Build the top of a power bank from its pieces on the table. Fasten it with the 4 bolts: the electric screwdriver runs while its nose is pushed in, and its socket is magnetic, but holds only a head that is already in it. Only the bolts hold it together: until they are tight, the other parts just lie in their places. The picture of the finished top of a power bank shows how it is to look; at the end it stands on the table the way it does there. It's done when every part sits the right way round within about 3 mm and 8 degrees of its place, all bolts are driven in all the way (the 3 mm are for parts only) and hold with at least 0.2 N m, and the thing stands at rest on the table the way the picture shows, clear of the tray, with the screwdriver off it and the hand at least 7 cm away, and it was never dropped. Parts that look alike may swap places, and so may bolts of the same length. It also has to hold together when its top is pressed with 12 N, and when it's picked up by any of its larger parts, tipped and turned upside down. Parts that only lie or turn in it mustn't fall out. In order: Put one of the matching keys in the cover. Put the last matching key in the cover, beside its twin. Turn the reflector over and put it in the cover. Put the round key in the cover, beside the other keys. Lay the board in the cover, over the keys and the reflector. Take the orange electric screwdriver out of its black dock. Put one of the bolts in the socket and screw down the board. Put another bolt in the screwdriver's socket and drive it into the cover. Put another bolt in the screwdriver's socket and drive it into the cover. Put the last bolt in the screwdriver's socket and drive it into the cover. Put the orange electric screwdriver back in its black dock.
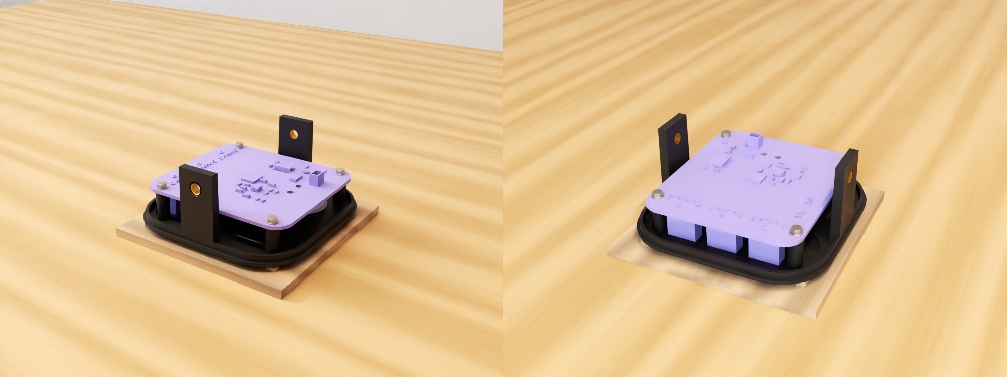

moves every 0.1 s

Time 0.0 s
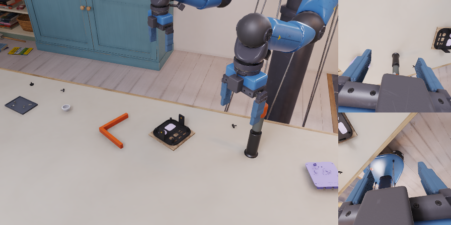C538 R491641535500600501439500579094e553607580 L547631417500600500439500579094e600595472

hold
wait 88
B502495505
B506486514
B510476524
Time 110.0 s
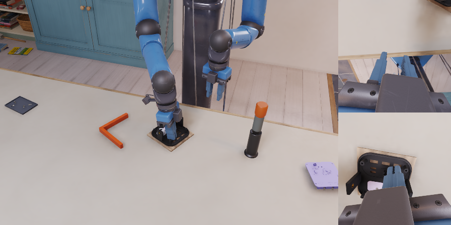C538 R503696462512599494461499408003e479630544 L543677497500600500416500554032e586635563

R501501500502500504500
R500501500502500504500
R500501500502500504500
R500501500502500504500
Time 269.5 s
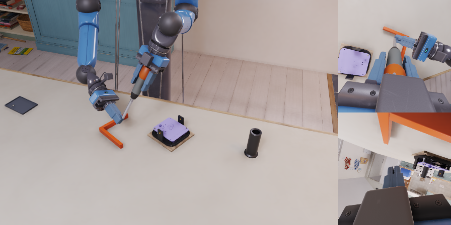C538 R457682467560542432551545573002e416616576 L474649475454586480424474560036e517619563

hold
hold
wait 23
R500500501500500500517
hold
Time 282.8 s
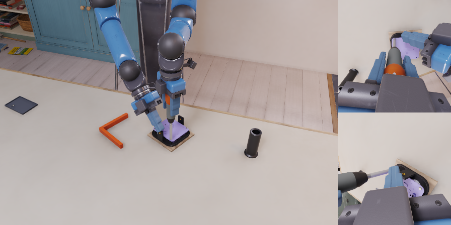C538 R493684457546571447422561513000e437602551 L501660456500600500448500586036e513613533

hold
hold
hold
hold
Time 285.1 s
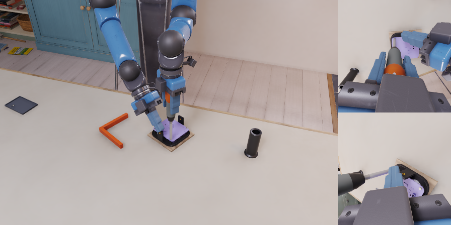C538 R493684457546571447422561514000e436603552 L501658456500600499448501586036e513613535

R500497501 L501476505496500501500
R500488501 L500479505497500500500
R499479500 L500485504498500500500
R491475499500499502500 L500492502
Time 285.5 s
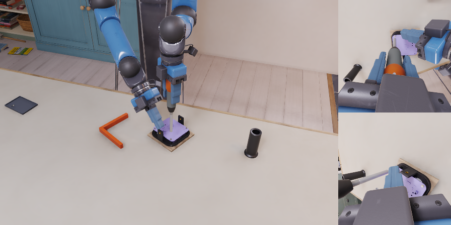C538 R493679457546572448422561514000e435605555 L501649458499600494448505585036e513614537

R481475499500498505500 L500497501
R469477498501496508500
R458480497502494511500 L500499500499500500500
R451482496503494513500
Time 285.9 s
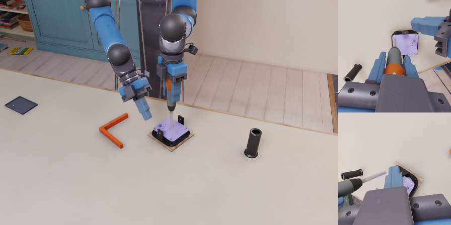C538 R480669457541577451415551510000e429608560 L501649458499600493448505585036e513614538

R449483497503495513500
R448482497503496513500
R448482498504497513500
R448482498505497512500
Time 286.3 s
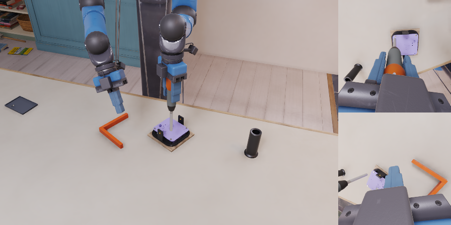C538 R457661456528586458406533506000e424609559 L501649458499600493448505585036e513614538

R449482498506497511500
R449481499507498511500
R449480501507498511500
R449479502507498510500
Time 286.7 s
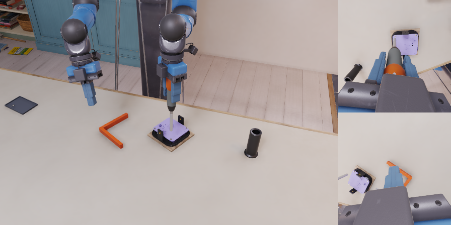C538 R435653456515593467402517505000e419607555 L501649458499600493448505585036e513614538

R450478503508499510500
R452478504509500509500
R455478504508500508500
R464482503507499506500
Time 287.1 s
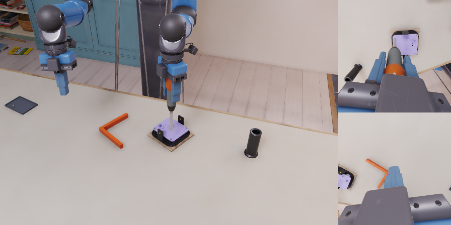C538 R414644457503598478400504506000e414604549 L501649458499600493448505585036e513614538

R475487503505499504500
R486493502503500503500
hold
hold
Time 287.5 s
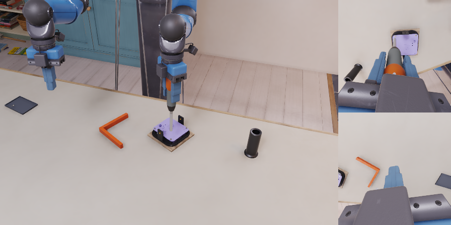C538 R407640458499599483400500505000e412602546 L501649458499600493448505585036e513614538

hold
hold
hold
hold
R498500502
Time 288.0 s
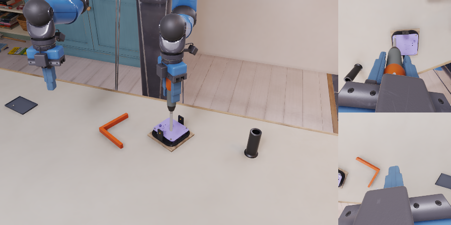C538 R407640458499599483400500505000e412602546 L501649458499600493448505585036e513614538

R494504505500502500500
R487509510501505499500
R478515518502508499500
R472521524502510499514
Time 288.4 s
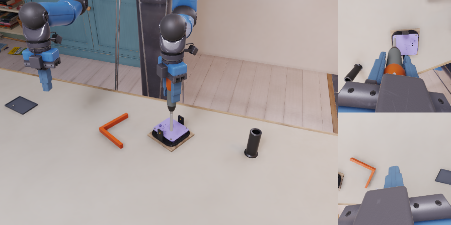C538 R402644462498599485401500512000e410604549 L502649458499600493448505585036e513614538

R468524526502512499507
R466524527502513499500
R466525528502514499500
R467526528502514499503
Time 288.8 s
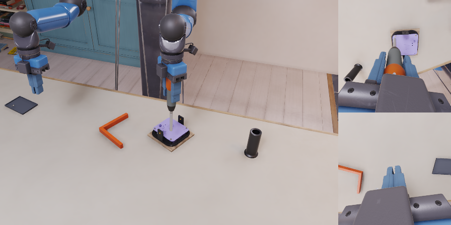C538 R385657476498599489406502534004e406609559 L501649458499600493448505585036e513614538

R467526528502514499500
R466526527502514499505
R466526527503515499500
R467526528502515499500
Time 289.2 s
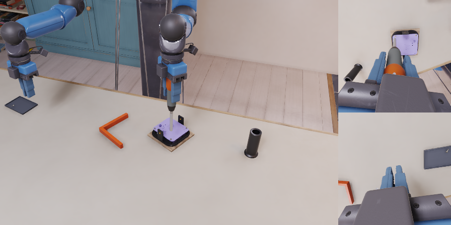C538 R371668488498600493416502554008e402612566 L501649458499600493448505585036e513614538

R468526527502515500500
R468526527502515499500
R467525528502515499500
R467525529502516499500
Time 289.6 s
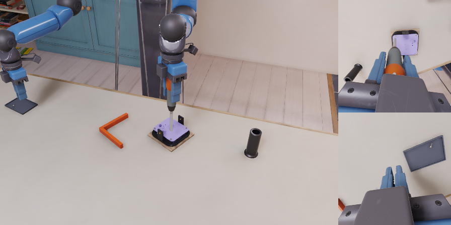C538 R356680500498600496431501572008e399613570 L501649458499600493448505585036e513614538

R468526528502516499500
R469526527502516499500
R470524526502515499500
R474520523502513499500
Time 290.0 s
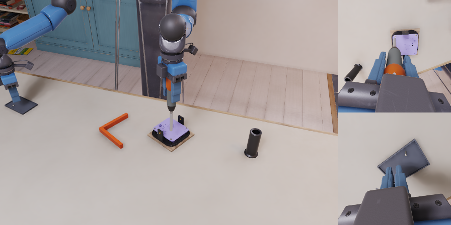C538 R343691511500600500449500586008e393612572 L501649458499600493448505585036e513614538

R481514517501510500500
R488508510501506500500
R495504505
hold
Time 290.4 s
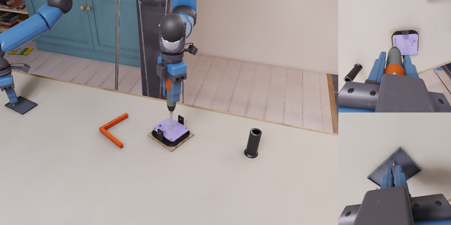C538 R339695515501600501456500590008e389611571 L501649458499600493448505585036e513614538

hold
hold
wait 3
R500501501
R500505501
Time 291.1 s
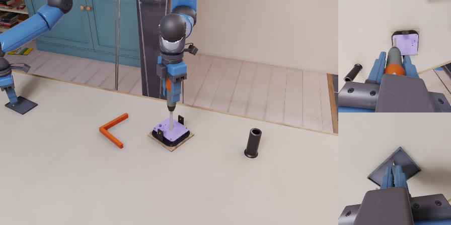C538 R339695515501600501456499590008e390611571 L501649458499600493448505585036e513614538

R500509500
R500511500
R500510500
R500507500
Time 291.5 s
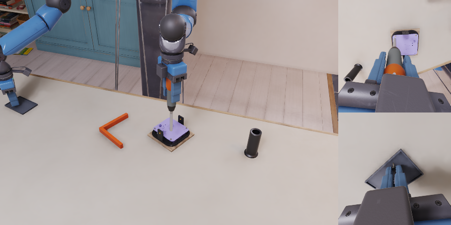C538 R339699515501600501456499590008e388610570 L501649458499600493448505585036e513614538

R500504500
hold
hold
R500499501499500500497
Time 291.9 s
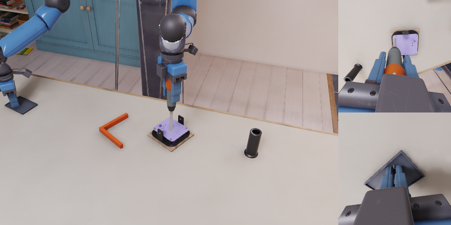C538 R339700515501600501456499590008e388609569 L501649458499600493448505585036e513614538

R500500501
hold
hold
R500500500500500500507
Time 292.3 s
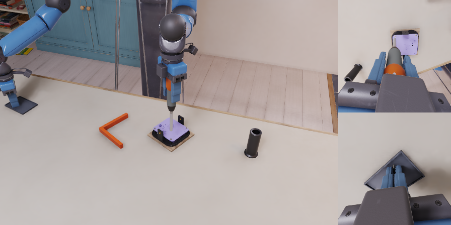C538 R339700515501600500456500590007e388610570 L501649458499600493448505585036e513614538

R500500500500500500507
hold
hold
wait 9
R500499501
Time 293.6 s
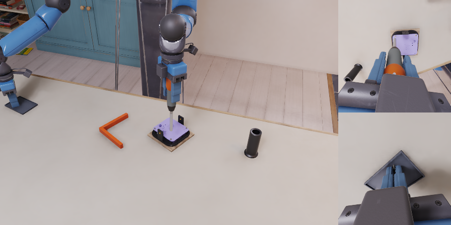C538 R339700515501600500456500590007e388610570 L501649458499600493448505585036e513614538

R500495501
R501492502500498500500
R502492505500489500500
R502493509500479500500
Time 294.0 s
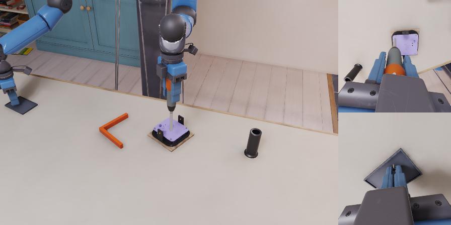C538 R339698516501600500450500586007e390611572 L501649458499600493448505585036e513614538

R503496512500470500500
R504501513500468500500
R502505509500478500500
R501507505500489500500
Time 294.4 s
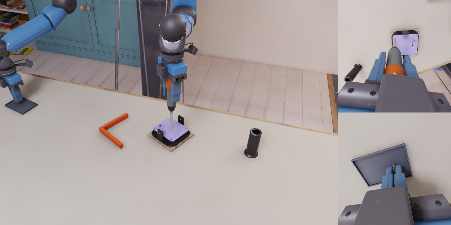C538 R340698521501600500420501560007e392613576 L501649458499600493448505585036e513614538

R500507502501495500500
R500506501
hold
hold
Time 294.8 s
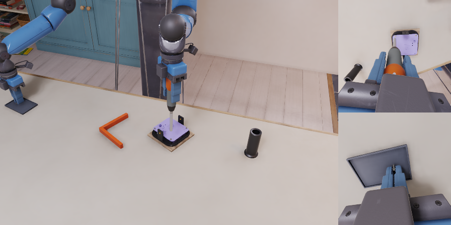C538 R340700521501600501417500556007e392612575 L501649458499600493448505585036e513614538

hold
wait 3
R500500500499500500514
R500500500499500500505
hold
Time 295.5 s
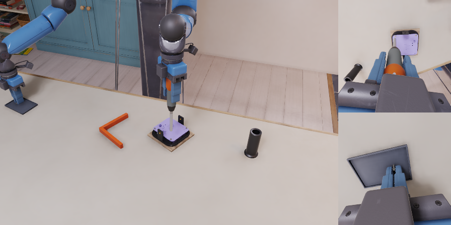C538 R340700521501600500417501556007e392613575 L501649458499600493448505585036e513614538

hold
hold
R499496500500500500497
R499493499
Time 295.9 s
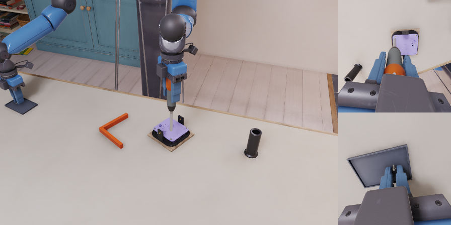C538 R340700521501600500417501556012e392613575 L501649458499600493448505585036e513614538

R497490496
R494488491500500500497
R492489488500500500497
R493493489
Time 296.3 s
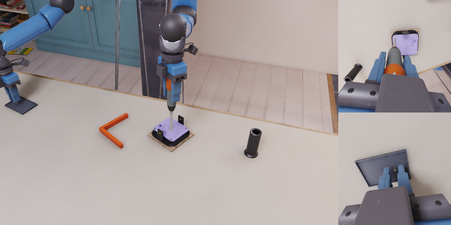C538 R338695518501600500417500556017e390611573 L501649458499600493448505585036e513614538

R495496493
hold
hold
R500499500500500501497
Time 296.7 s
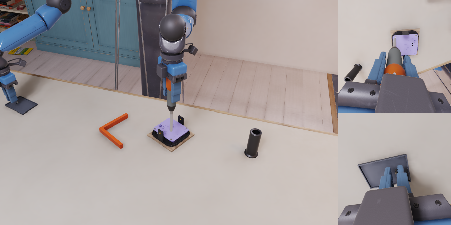C538 R337695516501600500417501556014e388610571 L501649458499600493448505585036e513614538

hold
R500500500500500500500
hold
hold
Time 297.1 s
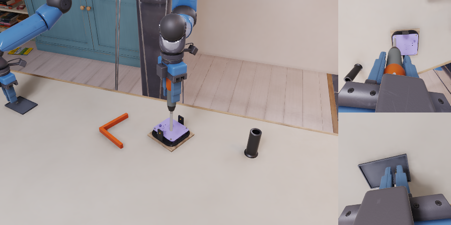C538 R337695516500600501417500556011e389610571 L501649458499600493448505585036e513614538

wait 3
R500499501500500500503
hold
hold
R500501500
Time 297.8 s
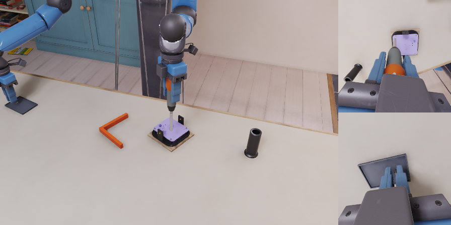C538 R337695516500600501417500556014e389610571 L501649458499600493448505585036e513614538

R500505500500501500495
R500509501500502500500
R500512501500502500500
R500511501500501500504
